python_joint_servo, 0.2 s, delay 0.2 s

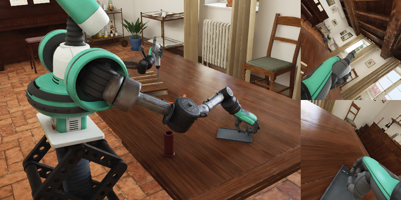R joints 64 26 -62 59 19 -73 78, 680 -268 12, 4 -3 -100, 73 -68 5, 2, tips 18 34 106, 18 60 108, 6 43 74, -10 40 66, -21 39 59. L joints 56 56 -63 86 134 59 26, 695 401 275, 96 -18 23, -16 -98 -11, 0, tips 69 -94 79, 21 -34 76, 5 -28 65, -11 -27 61, -26 -30 66. Torso joints 234. Base. Camera -230 -1033 706, 44 79 -41, 86 -50 -4
right.servo_j([1.120, 0.451, -1.077, 1.022, 0.336, -1.266, 1.365])
right.gripper.move(0.002)
right.move_thumb(0.018, 0.034, 0.106)
right.move_index(0.018, 0.060, 0.108)
right.move_middle(0.006, 0.043, 0.074)
right.move_ring(-0.010, 0.040, 0.066)
right.move_little(-0.021, 0.039, 0.059)
left.servo_j([0.970, 0.982, -1.095, 1.494, 2.335, 1.022, 0.448])
left.gripper.move(0.000)
left.move_thumb(0.069, -0.094, 0.079)
left.move_index(0.021, -0.034, 0.076)
left.move_middle(0.005, -0.028, 0.065)
left.move_ring(-0.011, -0.027, 0.061)
left.move_little(-0.026, -0.030, 0.066)
torso.move(0.234)
base.move(0.000, 0.000, 0.000)

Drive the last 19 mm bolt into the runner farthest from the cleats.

right.servo_j([1.119, 0.453, -1.077, 1.024, 0.336, -1.266, 1.366])
right.move_ring(-0.010, 0.040, 0.065)
left.servo_j([0.969, 0.987, -1.093, 1.501, 2.339, 1.022, 0.442])
left.move_thumb(0.064, -0.095, 0.080)
left.move_index(0.021, -0.034, 0.070)
left.move_middle(0.005, -0.031, 0.059)
left.move_ring(-0.011, -0.028, 0.057)
left.move_little(-0.027, -0.032, 0.063)
